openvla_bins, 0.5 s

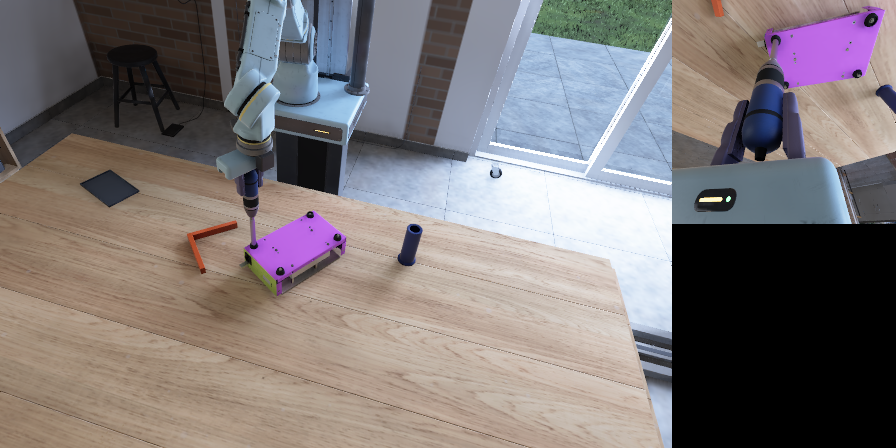R -168 -89 898, -10 69 71, 72 -45 53, 34. Base. Camera 825, 7 -72 -69

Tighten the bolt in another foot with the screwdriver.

127 130 131 128 128 128 0 128 128 128
